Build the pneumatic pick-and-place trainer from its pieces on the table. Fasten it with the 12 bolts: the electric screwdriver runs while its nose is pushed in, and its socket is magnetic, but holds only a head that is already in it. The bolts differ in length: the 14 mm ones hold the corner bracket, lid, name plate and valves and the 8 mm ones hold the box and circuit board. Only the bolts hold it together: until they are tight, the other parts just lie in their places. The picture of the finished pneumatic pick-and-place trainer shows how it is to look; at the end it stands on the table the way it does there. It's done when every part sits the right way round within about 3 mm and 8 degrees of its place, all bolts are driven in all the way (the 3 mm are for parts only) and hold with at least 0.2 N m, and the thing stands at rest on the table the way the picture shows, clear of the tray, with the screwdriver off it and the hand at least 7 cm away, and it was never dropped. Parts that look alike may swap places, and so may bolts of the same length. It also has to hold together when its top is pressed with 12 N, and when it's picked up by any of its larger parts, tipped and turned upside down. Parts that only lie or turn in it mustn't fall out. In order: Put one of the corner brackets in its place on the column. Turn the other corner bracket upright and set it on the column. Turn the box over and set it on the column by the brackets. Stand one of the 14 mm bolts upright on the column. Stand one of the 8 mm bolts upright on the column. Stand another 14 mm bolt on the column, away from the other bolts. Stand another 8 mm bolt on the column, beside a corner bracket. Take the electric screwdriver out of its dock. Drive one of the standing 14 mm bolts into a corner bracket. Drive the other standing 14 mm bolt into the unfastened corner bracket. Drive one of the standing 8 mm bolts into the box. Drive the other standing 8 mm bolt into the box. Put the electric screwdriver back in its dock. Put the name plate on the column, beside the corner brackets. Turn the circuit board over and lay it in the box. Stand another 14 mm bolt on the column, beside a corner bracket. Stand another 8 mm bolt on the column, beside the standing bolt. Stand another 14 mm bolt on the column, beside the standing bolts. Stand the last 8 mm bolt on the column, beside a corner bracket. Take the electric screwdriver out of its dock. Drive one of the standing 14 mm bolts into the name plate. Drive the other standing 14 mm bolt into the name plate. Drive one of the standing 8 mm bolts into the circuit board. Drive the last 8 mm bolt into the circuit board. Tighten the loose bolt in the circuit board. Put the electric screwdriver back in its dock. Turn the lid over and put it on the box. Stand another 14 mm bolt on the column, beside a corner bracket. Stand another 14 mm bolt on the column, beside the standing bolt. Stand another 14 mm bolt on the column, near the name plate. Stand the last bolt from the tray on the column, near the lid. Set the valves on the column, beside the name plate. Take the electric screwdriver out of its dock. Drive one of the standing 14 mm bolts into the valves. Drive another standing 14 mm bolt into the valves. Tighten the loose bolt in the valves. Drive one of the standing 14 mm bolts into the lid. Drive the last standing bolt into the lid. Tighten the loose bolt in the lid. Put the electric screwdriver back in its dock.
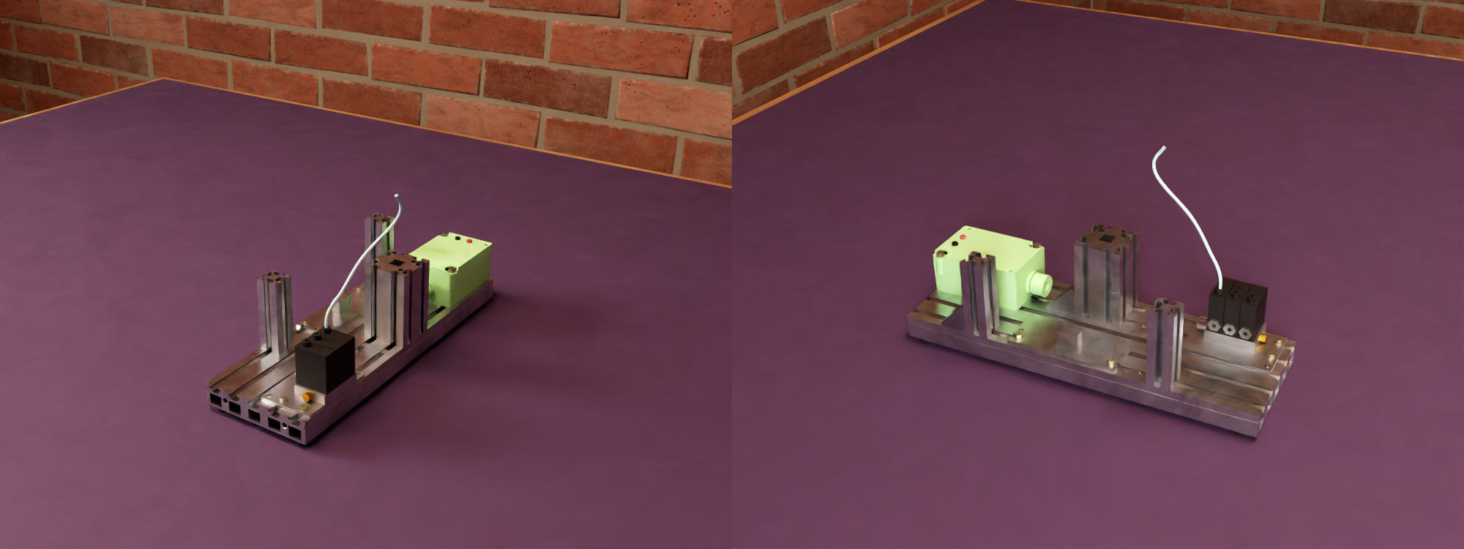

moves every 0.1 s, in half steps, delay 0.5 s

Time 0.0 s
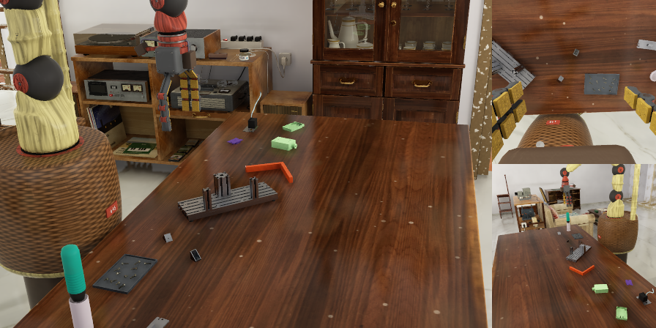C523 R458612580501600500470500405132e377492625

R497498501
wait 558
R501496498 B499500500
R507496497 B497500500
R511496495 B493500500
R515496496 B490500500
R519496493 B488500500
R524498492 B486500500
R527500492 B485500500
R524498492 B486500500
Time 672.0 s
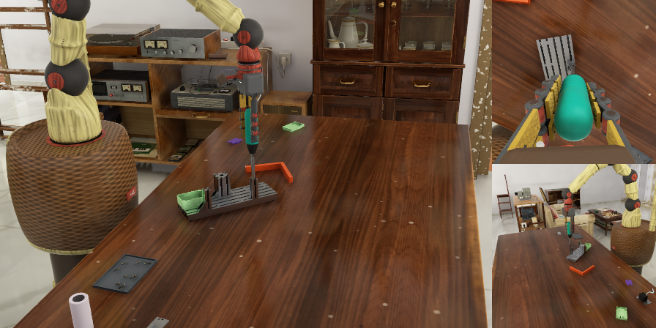C523 R497646648501600500532500405036e412520671

hold
R498496499500510500500
R498498499500524500500
R498498499502536501500
R498496499500540500500
R498496499500542500500
R497496498500540500500
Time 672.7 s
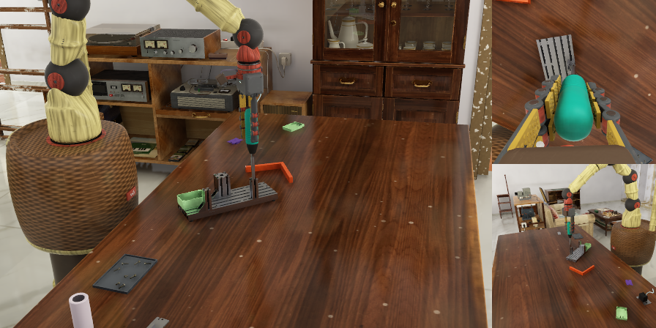C523 R498646648501600500531500405036e412520671

R497496498500540500500
R497496498500540500500
R497494501500542500500
R497496501500542500500
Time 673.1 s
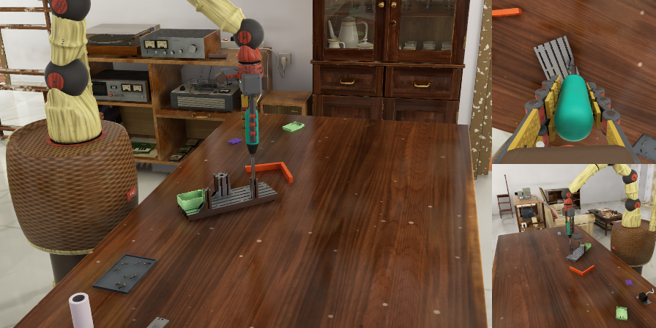C523 R498646648500600500506500400036e413520671

R497498501500540500500
R497498498500540500500
R497500498500540500500
R497498498500540500500
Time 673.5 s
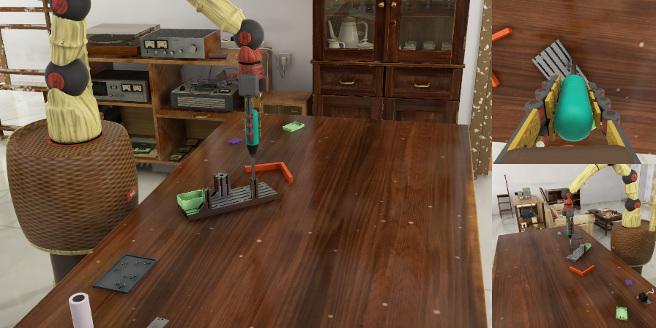C523 R498646648500600500477500403036e413520671

R497498501500540500500
R497498501500540500500
R497498501500540500500
R497496498501542498500
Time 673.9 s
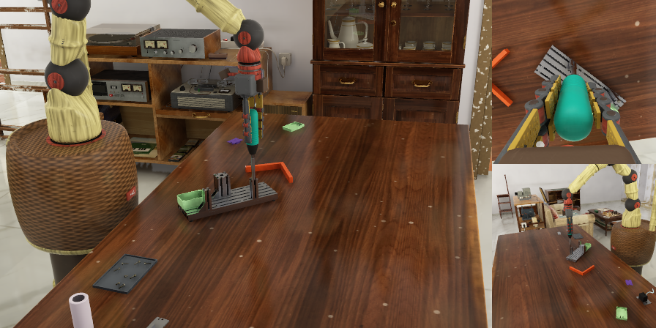C523 R499646648500600500450500414036e413520671

R497496498501542498500
R497496498500540500500
R498496499500532500500
hold
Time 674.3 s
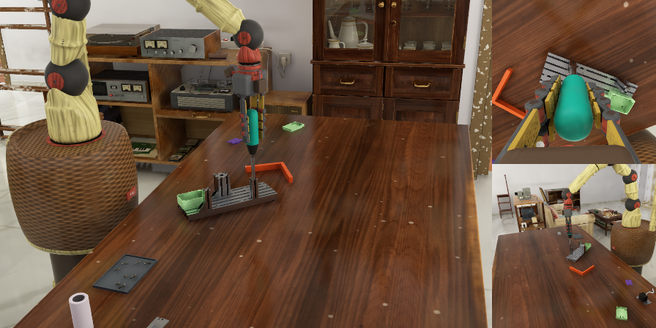C523 R499646648500600499425500434036e413520671

hold
hold
hold
hold
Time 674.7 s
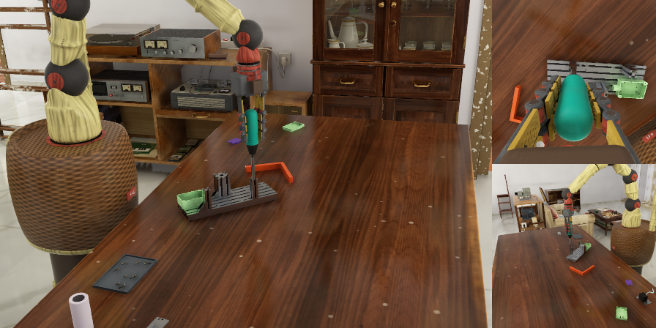C523 R499646647500600500410500457036e412520671

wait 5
R498486499
R497474498
R497464498
R494464498
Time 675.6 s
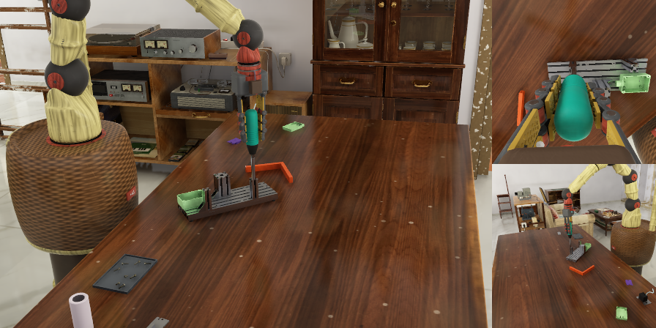C523 R499646647500600500409500459036e413520671

R492470497
R489476495
R476476489
R461470483
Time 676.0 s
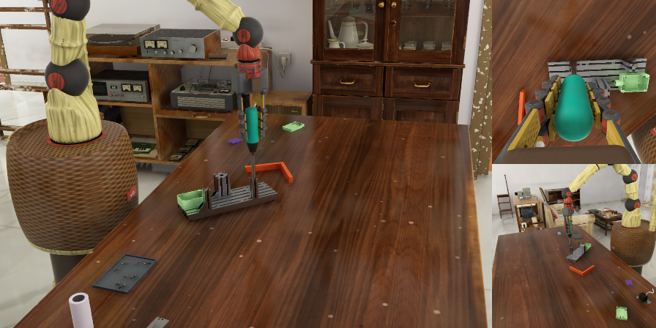C523 R499642647500600500409500459036e411519672

R437470475
R417476466
R404488460
R402496459
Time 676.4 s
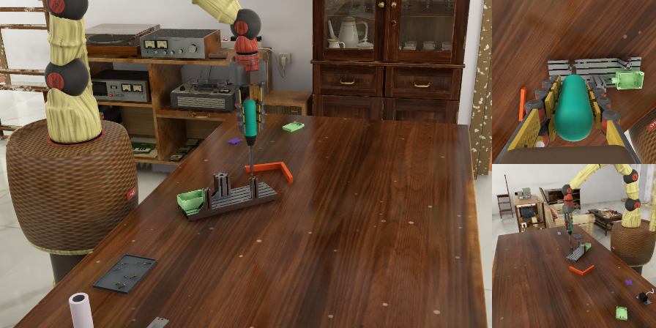C523 R497639646500600500409500459036e408517672

R408506461501500503500
R414514463
R431518471
R449518479
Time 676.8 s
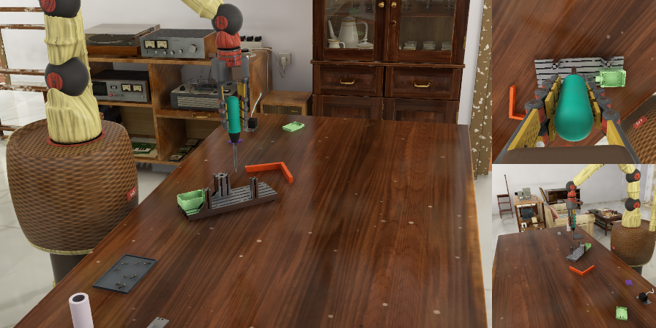C523 R481635640501600500409501459036e395512672

R468514486
R481512492
R491518496
R496530499
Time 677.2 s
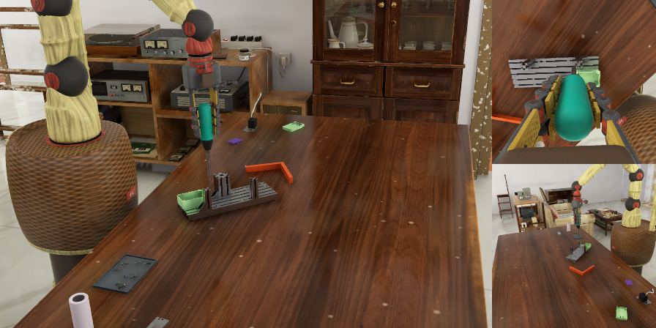C523 R464638633501600501409501459036e386509672

R496540499
R496540499
R494538501
R497536501
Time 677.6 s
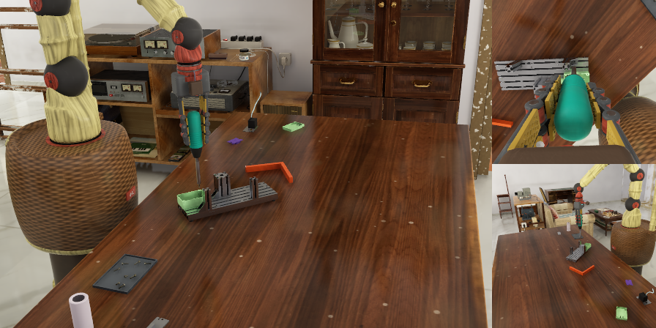C523 R460642630500600500409500459036e386510671

R500528500
R500520500
hold
R497498501
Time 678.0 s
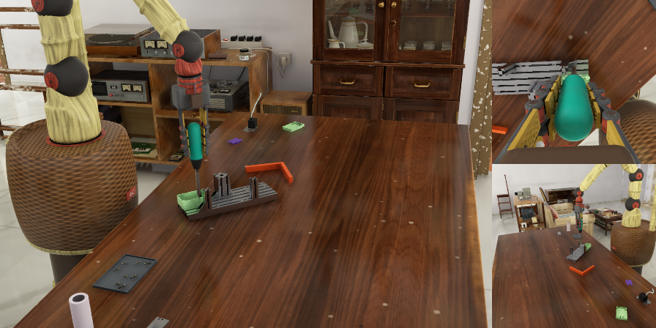C523 R460652630500600500409500459036e390513668

hold
hold
hold
hold
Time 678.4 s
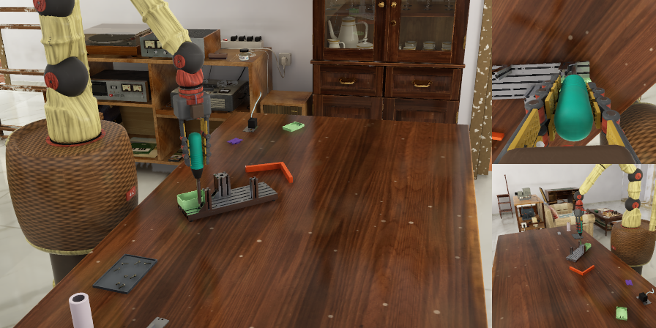C523 R460657630500600500409500459036e393514667

hold
hold
hold
hold
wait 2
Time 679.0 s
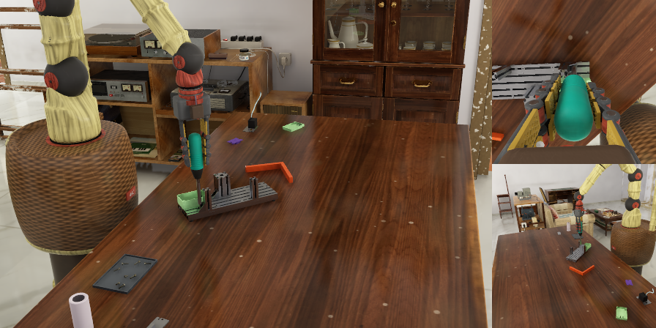C523 R460657630500600500409500459036e393514667

hold
hold
hold
hold
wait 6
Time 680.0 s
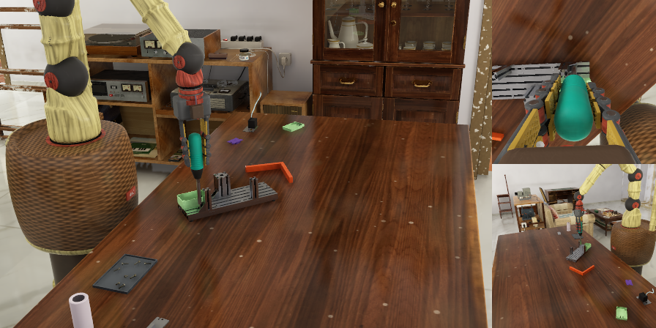C523 R460657630500600500409500459036e393514667

hold
hold
hold
hold
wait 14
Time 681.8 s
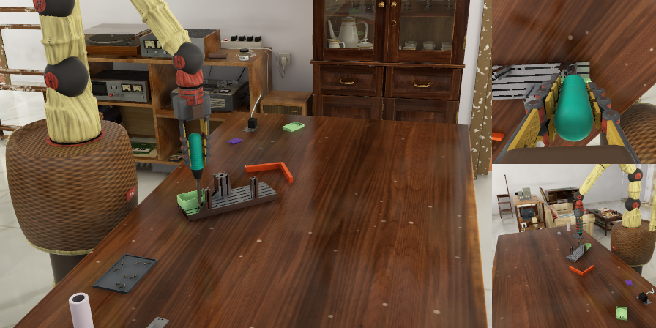C523 R460657630500600500409500459036e393514667

hold
hold
hold
hold
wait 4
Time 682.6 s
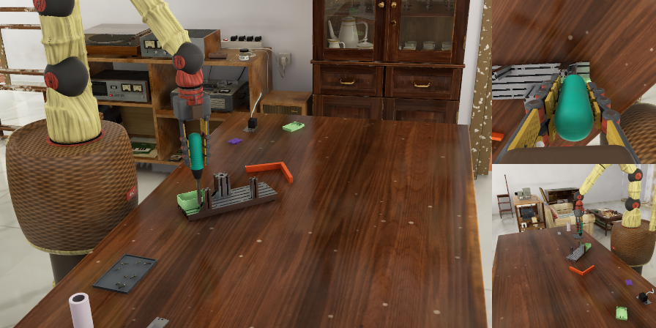C523 R460657630500600500409500459036e393514667

hold
hold
hold
hold
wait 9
